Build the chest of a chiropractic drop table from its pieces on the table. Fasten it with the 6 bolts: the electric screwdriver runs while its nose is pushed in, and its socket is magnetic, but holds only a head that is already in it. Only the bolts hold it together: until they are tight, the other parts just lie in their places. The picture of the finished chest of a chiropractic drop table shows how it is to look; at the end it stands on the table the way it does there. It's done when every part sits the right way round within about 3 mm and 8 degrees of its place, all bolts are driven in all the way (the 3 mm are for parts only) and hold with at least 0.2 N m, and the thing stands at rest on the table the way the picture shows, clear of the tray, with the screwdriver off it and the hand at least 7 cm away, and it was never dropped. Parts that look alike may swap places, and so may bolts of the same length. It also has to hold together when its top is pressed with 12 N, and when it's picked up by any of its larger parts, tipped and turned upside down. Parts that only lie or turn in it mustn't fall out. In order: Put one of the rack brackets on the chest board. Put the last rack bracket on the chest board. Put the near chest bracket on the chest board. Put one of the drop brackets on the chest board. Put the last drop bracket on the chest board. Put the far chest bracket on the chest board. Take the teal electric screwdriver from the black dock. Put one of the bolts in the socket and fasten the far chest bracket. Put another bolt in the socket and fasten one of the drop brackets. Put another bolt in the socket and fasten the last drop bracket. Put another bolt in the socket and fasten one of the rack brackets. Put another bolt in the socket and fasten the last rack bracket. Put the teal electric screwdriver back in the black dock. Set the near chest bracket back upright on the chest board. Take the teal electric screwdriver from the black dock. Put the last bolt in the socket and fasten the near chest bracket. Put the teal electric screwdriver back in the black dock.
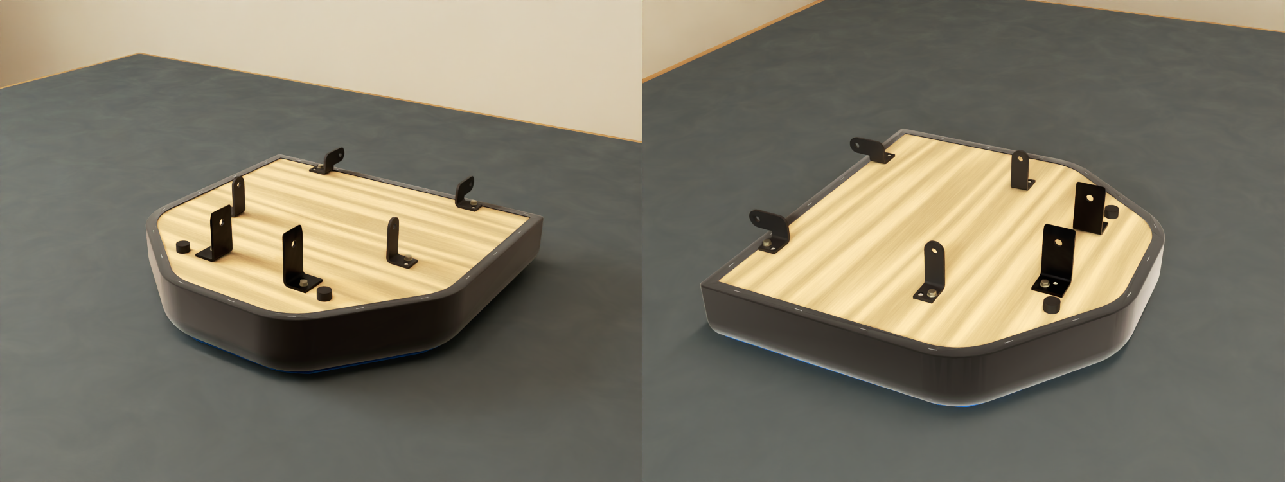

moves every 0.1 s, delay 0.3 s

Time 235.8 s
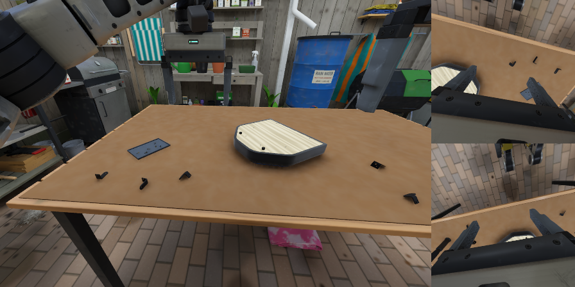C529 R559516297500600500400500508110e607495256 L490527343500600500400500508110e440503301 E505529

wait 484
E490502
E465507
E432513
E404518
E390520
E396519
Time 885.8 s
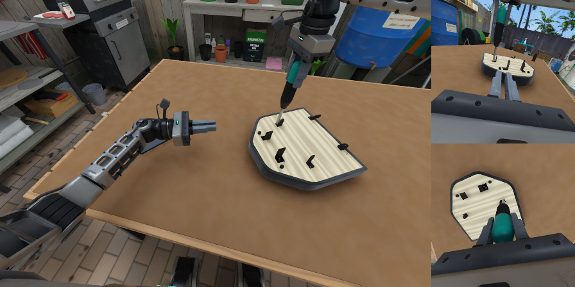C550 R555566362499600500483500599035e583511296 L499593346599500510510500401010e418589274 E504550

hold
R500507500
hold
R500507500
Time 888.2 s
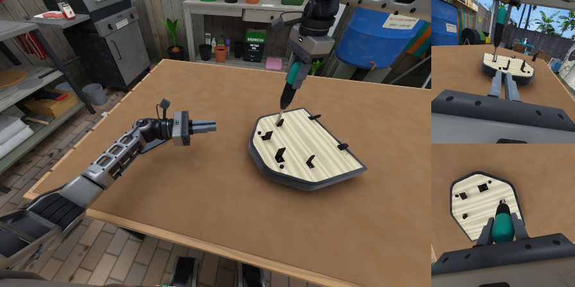C550 R555566362499600500483500599035e583511296 L499593347599500510510500401010e418589274 E504550

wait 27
R500506500 L499501502500500502500
R500505500 L496502503500500506500
R500503500 L493503505501500512500
R500500500 L490505507501501519500
R500496500 L485507510501501525500
R500492500 L481510513501502530500
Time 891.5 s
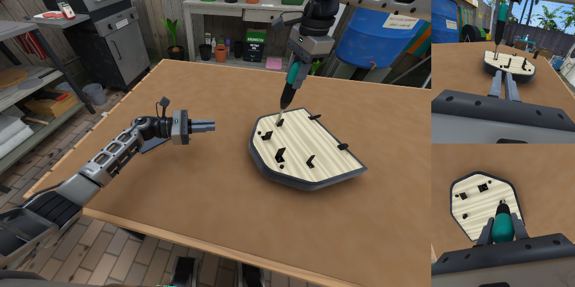C550 R555566362499600500483500599035e583511295 L497594348599510510510502401010e415586276 E504550

R500488500 L478511513501503533500
R500483500 L475511512502503534500
R500485500 L474512513501503535500
R500487500 L474511514500504535500
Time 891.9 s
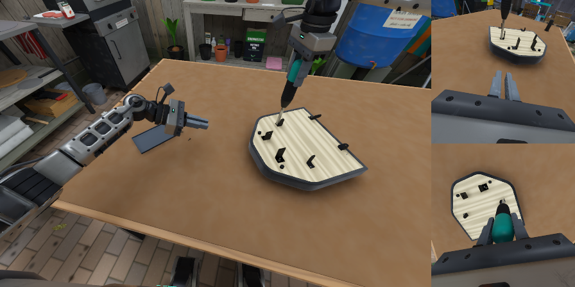C550 R555563362499600500483500599035e583510295 L490598352586550508505507400010e407573285 E504550

R500491500 L474511514500505535500
R500494500 L473512514500505534500
R499496500 L474513512499505532500
L475515510498504529500
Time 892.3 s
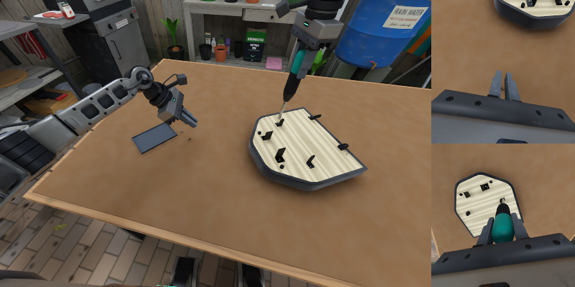C550 R555558362499600500483500599035e582508295 L478603359550587505495508400010e410560296 E504550

L480517508499503524500
L486520506499503517500
L492519504499502510500
L496516501
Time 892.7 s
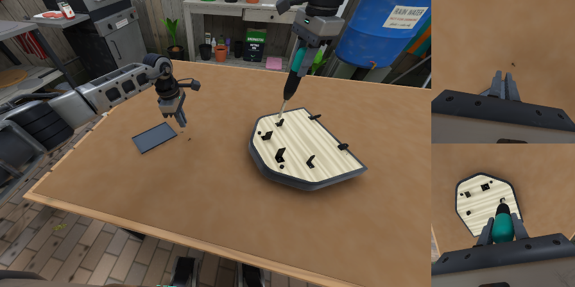C550 R555557362499600500483500599035e581508295 L468610363509600501487502401010e421553304 E504550

L499510500500500501500
hold
L501501500
hold
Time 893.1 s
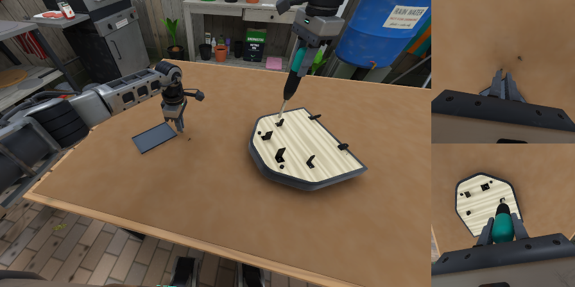C550 R555557362499600500483500599035e581508295 L465616364500600500485500401010e425554305 E504550

hold
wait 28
L500499499500499500500
L502498498500496500500
L504496497500491500500
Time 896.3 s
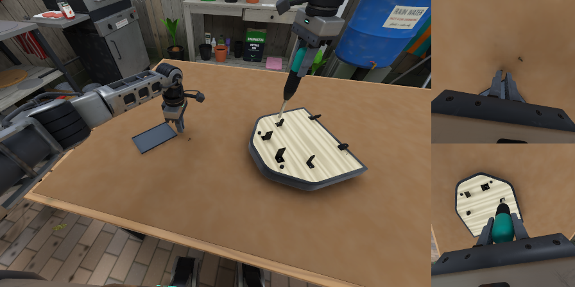C550 R555557362499600500483500599035e581508295 L465616364500600500485500401010e425554305 E504550

L506492494500484500500
L508489491500477500500
L511488489500471500500
L512490488500468500500
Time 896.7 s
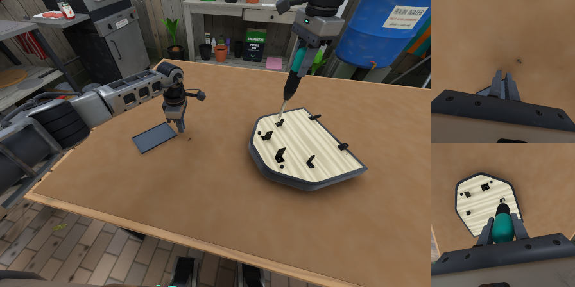C550 R555557362499600500483500599035e581508295 L467615363500600500499500400010e425554305 E504550

L511494488500468500500
L509499489500472500500e502508497
L508507492500479500500
L505513494500486500500
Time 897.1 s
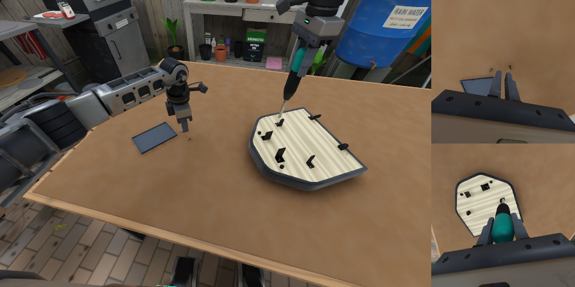C550 R555557362499600500483500599035e581508295 L472610358500600500543500410010e424554304 E504550

L502514496500493500500
L501511498500498500500
L500506500
hold
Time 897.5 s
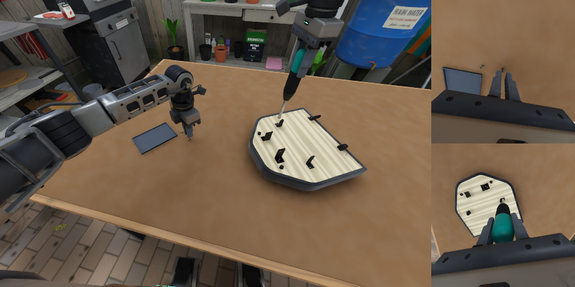C550 R555558362499600500483500599035e581508295 L474615355500600500563500422010e425559303 E504550

hold
hold
hold
hold
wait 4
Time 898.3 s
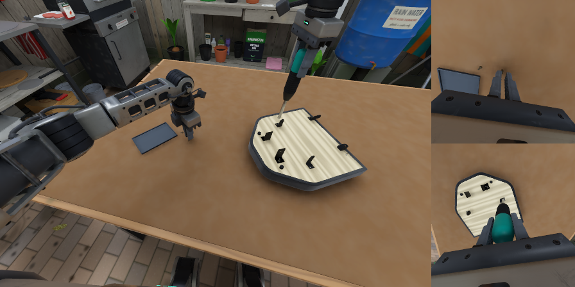C550 R555558362499600500483500599035e581508295 L474617355500600500563500422010e425559302 E504550

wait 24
L500498499
L499494497
L498487495500502500500
L497477491500504500500
L496468487500505500500
L495462482500506500500
L494459479500506500500
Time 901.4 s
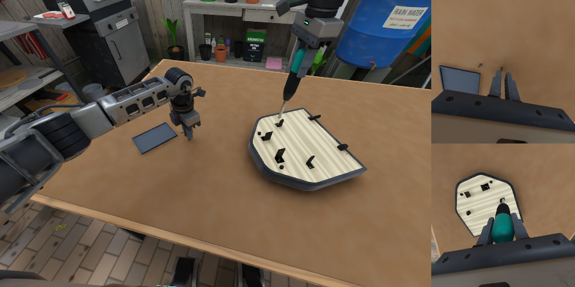C550 R555558362499600500483500599035e581508295 L474613354500600500561500421010e422558302 E504550

L494458477499507500500
L494459476499508500500e482476500
L494464478500507500500e481469500
L494471481499506500500e484470499
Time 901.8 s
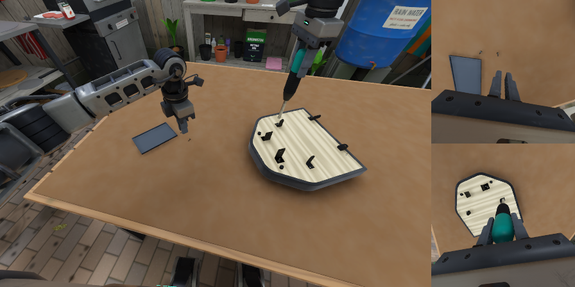C550 R555558362499600500483500599035e581508295 L471596346500600501554501416010e414552301 E504550

L496480486499504500500
L498488491499502500500e494488499
hold
L499499499
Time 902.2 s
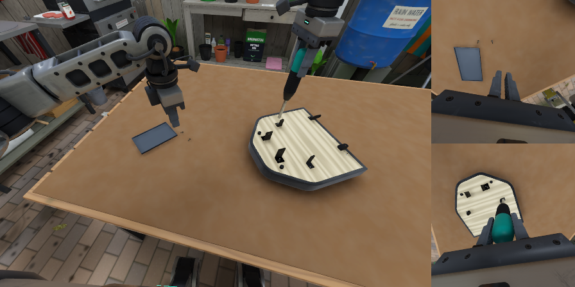C550 R555558362499600500483500599035e581508295 L469581337500600501545501411010e407541301 E504550

hold
hold
hold
hold
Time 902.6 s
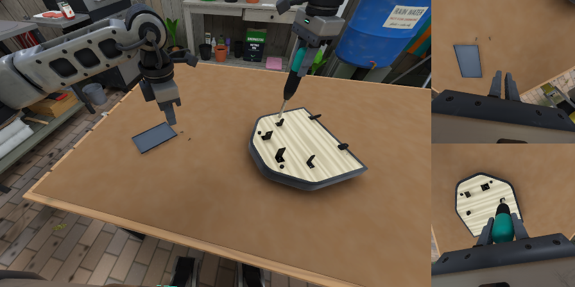C550 R555557362499600500483500599035e581508295 L468579335500600500544500410010e406538301 E504550

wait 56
L500501501500501500500
L499503505500503500500
L498508512500505500500
L496515520500507500500
L494521526500510500500
L494526531500512500500
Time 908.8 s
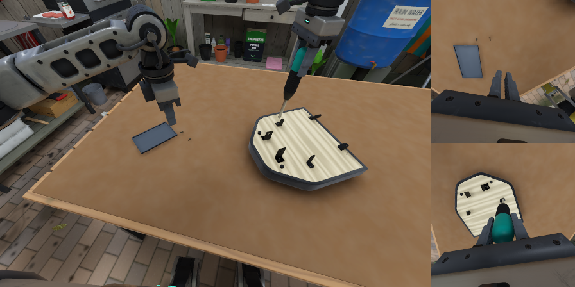C550 R555557362499600500483500599035e581508295 L468580337500600500541500409010e407539301 E504550

L494529533501512500500
L494532533501512500500
L495535530501512500500
L496537527501511500500
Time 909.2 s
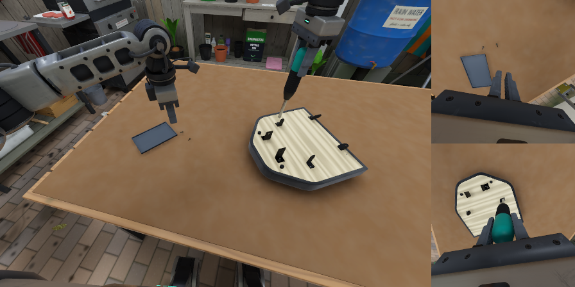C550 R555557362499600500483500599035e581508295 L466590349500600499527499404010e412542303 E504550

L497536521501508500500
L497532515501506500500
L498526509
L500518504
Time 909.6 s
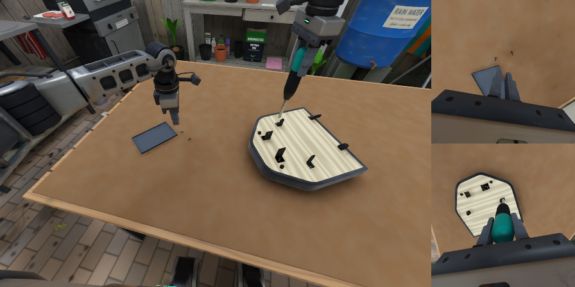C550 R555557362499600500483500599035e581508295 L464606361500600500511500401010e420547305 E504550

L500510501500501500500
L500504500
hold
L500500500
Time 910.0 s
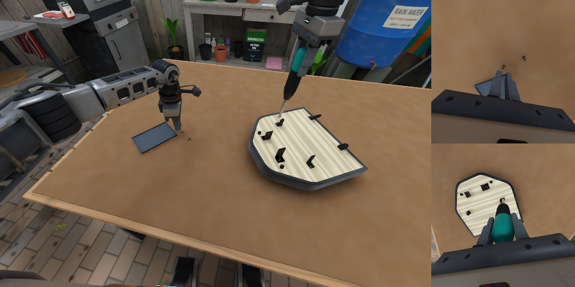C550 R555557362499600500483500599035e581508295 L463616365500600500506500400010e424550305 E504550

hold
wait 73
L500499500500499500500
L501498498500497500500
L503496496501494500500
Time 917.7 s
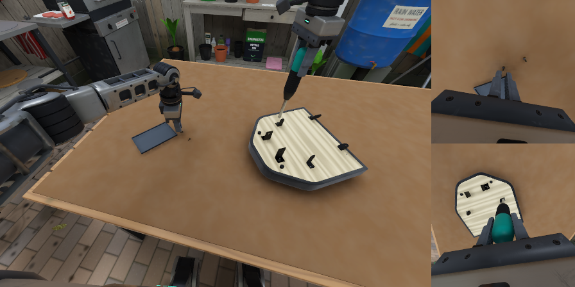C550 R555557362499600500483500599035e581508295 L463616365500600500506500400010e424551305 E504550

L506493493501489500500
L509490490500483500500
L512488486500477500500
L512489484500474500500
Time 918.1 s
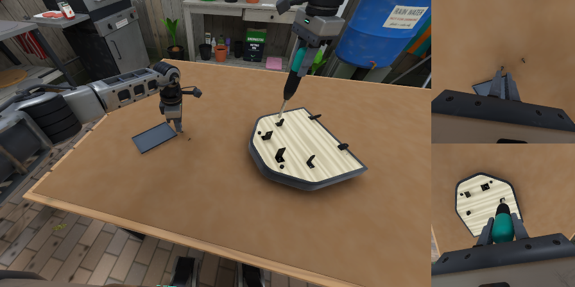C550 R555557362499600500483500599035e581508295 L465615363500600501516501401010e422550305 E504550

L511495484499475500500
L509501485499479500500
L507507489500484500500
L505512494500489500500
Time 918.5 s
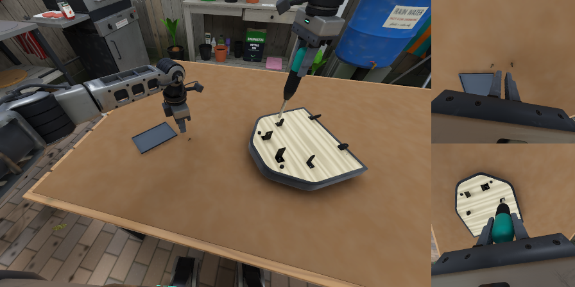C550 R555557362499600500483500599035e581508295 L469610358500600501546501411010e420550305 E504550

L503513497500494499500
L501510499
L500505499500500500500
hold
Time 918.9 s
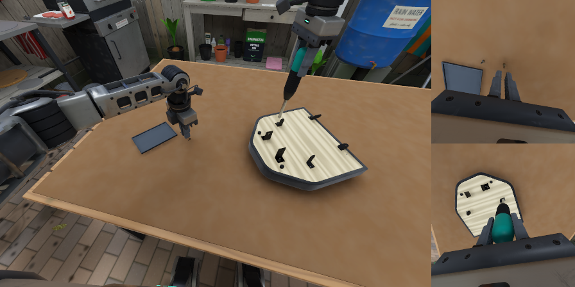C550 R555557362499600500483500599035e581508295 L472615354500600500564500423010e420553304 E504550

L500500500
hold
hold
hold
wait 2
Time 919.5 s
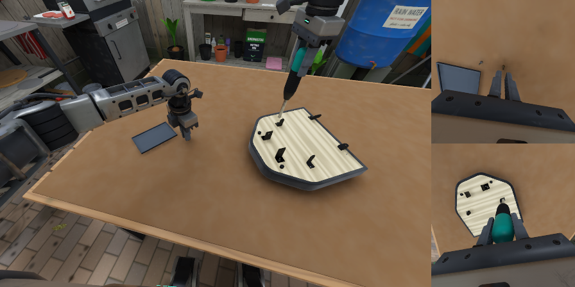C550 R555557362499600500483500599035e581508295 L472616354500600500564500423010e420554303 E504550

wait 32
L500501500500499500500
L500503500500496500500
L500505500500493500500
L501507500500491500500
L501508500500492500500
L500508500500494500500
L500507500
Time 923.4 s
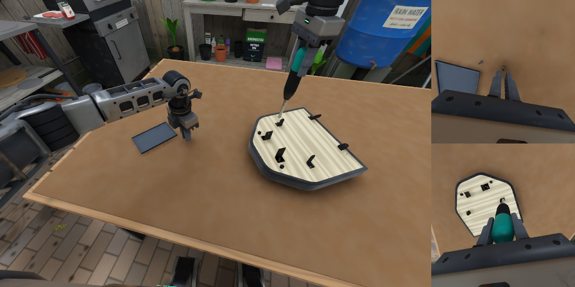C550 R555557362499600500483500599035e581508295 L472618354500600500570500428010e421555303 E504550

L500505500
L500503500
hold
L500500500500500500491
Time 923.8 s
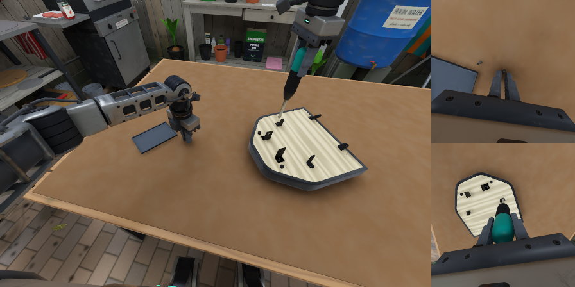C550 R555557362499600500483500599035e581508295 L472621354500600500575500434010e422556303 E504550

hold
hold
hold
hold
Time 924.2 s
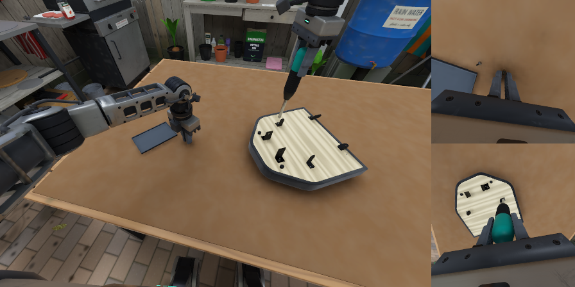C550 R555557362499600500483500599035e581508295 L472621354500600500575500434001e422556303 E504550

hold
hold
hold
hold
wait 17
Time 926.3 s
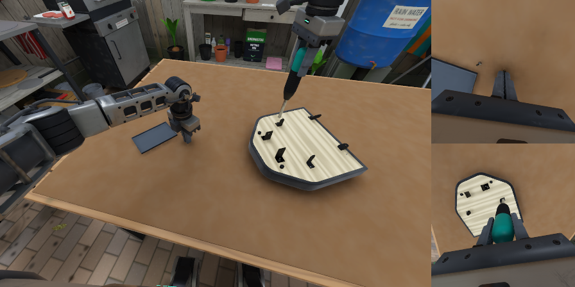C550 R555557362499600500483500599035e581508295 L472621354500600500575500434002e422556303 E504550

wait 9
R498497499 L500497499
R494496498 L500493499
R489493496 L501486499501501497500
R484491495 L504481499501504493500
R479490494 L509478498502508486500
R475490494 L514478496504511480500
R471490492 L518482494506513475500
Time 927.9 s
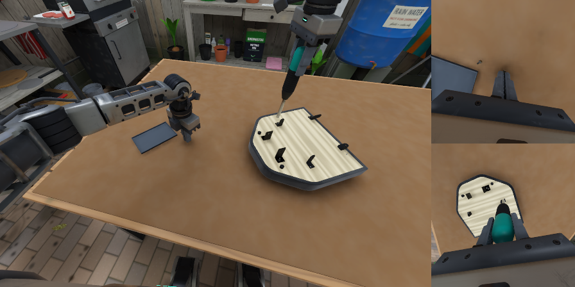C550 R552556361499600500483500599035e580506295 L473617353503600501574498433002e419554303 E504550

R469490490 L520485494508515472500
R467491489e487490501 L520486494510515471500
R467492489 L520486494512514470500
R468494490 L519486494514513471500
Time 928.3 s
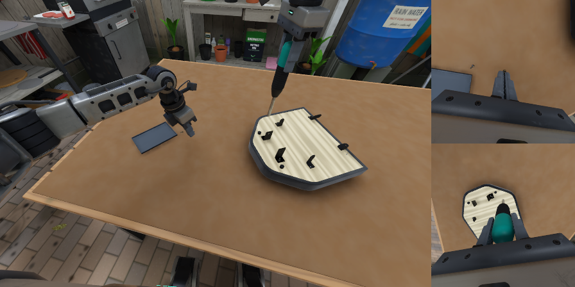C550 R541552358499600500483500599035e576504296 L479609352534594504557483420002e409557297 E504550

R468495490 L519486494515512471500
R469495490 L519486495516511471500
R469496490 L518486495517509472500
R471497491 L519488496516507476500
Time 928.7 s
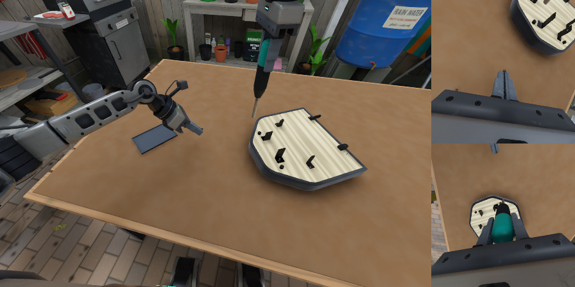C550 R526550354499600500483500599035e569501296 L488603349572569509530480407002e402566287 E504550

R474498492 L520491497513505481500
R480499493 L521494498509503487500
R485500495 L519497499505502492500
R489500497 L515499500
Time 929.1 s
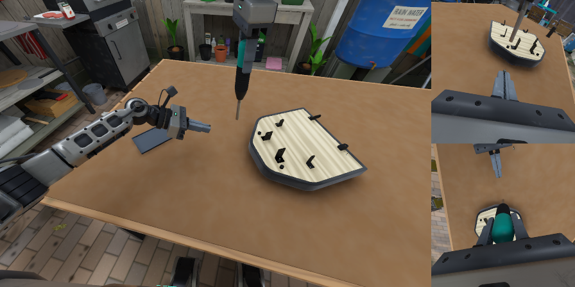C550 R513549350499600500483500599035e562500297 L496597347594534510513495401002e407577280 E504550

R493500498 L510500501
L506500501
L504501500
hold
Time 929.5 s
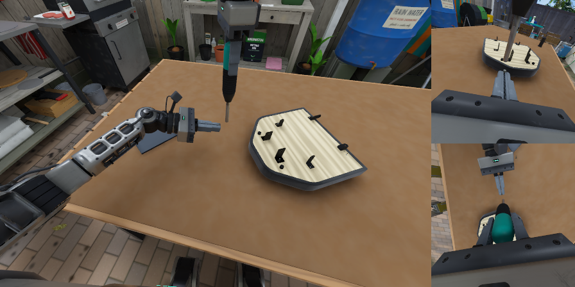C550 R507549348499600500483500599035e559500297 L503596347597523510510500401002e412581281 E504550

hold
L500500500
hold
hold
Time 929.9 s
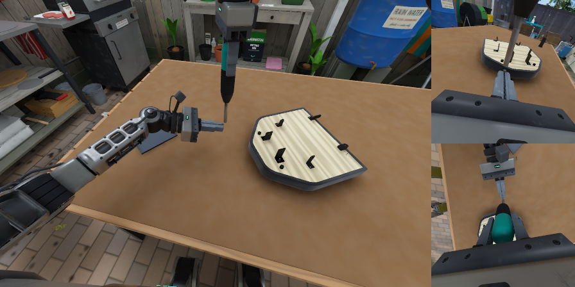C550 R507549348499600500483500599035e559500297 L505596347597524510510500401002e413581281 E504550

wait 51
L502499500501500499500
L504497501501500498500
L505495501500500497500
L505493500500500497500
L503492500
L501492500
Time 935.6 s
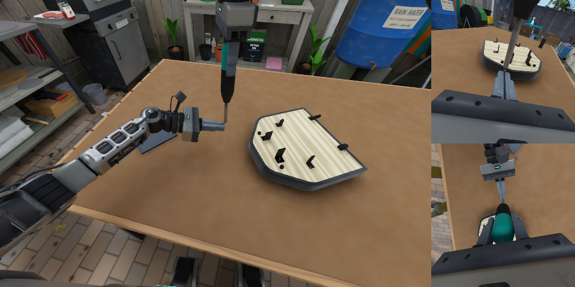C550 R507549348499600500483500599035e559500298 L506595348597521510510500400002e414581281 E504550

L500492500
L501493500
L501495500500500497500
L501496500501500494500
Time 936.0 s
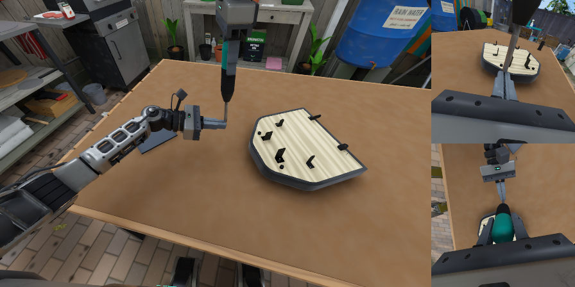C550 R507548348499600500483500599035e558500297 L507593347597521510510500401002e414581282 E504550

L501496500501500491500
L501496500502500489500
L501497500502500489500
L501497500501500491500
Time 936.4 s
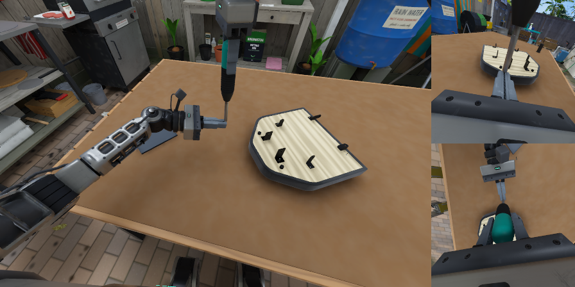C550 R507548348499600500483500599035e558500297 L507592348598516510510500401002e415582281 E504550

L501497500501500494500
L500498500501500496500
L500499500
L501501500
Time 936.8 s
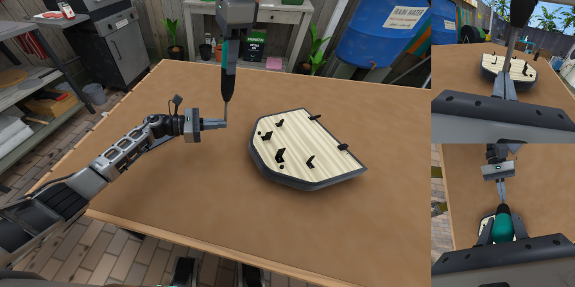C550 R507548348499600500483500599035e558500297 L507592348599502510510500401002e419586278 E504550

L501502500
L500502499
L500502499
hold
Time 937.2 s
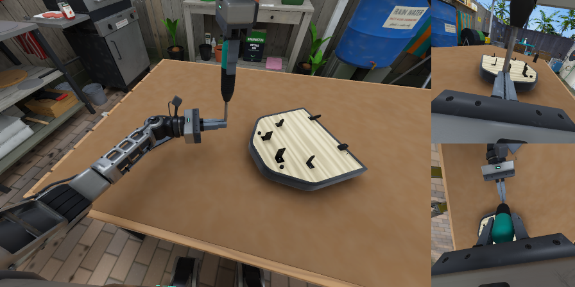C550 R507548348499600500483500599035e558500297 L508593348600500510510501401002e420587278 E504550

L500500500
hold
hold
hold
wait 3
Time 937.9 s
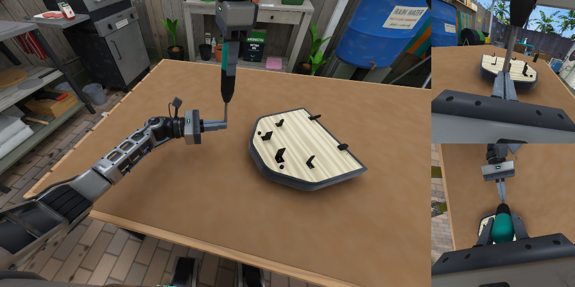C550 R507549348499600500483500599035e559500297 L508593348600500510510501401002e421587278 E504550

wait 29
L500500500500500500514
L500500500500500500508
hold
hold
hold
hold
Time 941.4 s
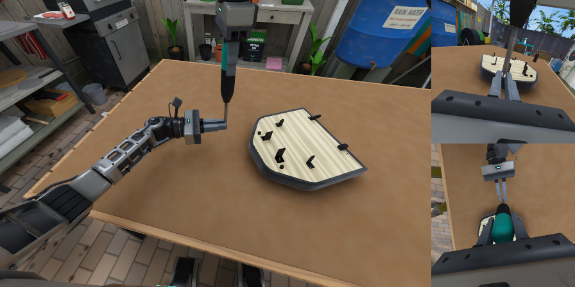C550 R507549348499600500483500599035e559500297 L508593348600500510510501400010e421587278 E504550

L499500499
R501498499 L496500499
R503497498 L494501499
R511496495500498499500 L492501499
R520494490500495500500 L491501498
R531492485500492500500e536491490 L491501499
R540491481500491500500 L491501499
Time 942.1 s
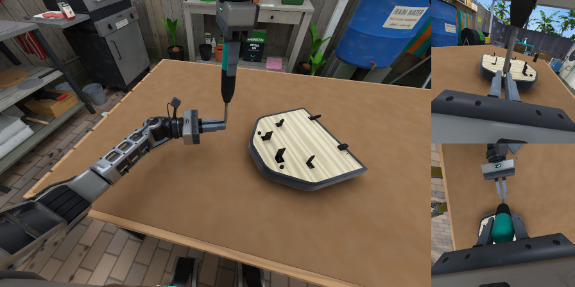C550 R508549347499600500483500598035e561500297 L506593347599500510510501401010e419587277 E504550

R546492478500490500500 L491501499
R549493478499489500500 L492501499
R550496477499488500500e547501475 L494500499
R550499476499488500500 L495501500
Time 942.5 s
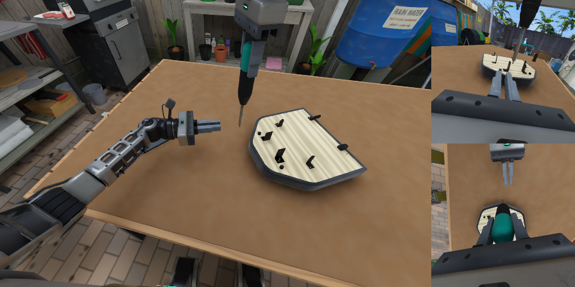C550 R522546340499600500471500596035e580497291 L502594347599500510510500401010e417587276 E504550

R549501476500489500500
R549503478500489500500 L499500500
R549505478499489500500
R548507479499489500500e533513468
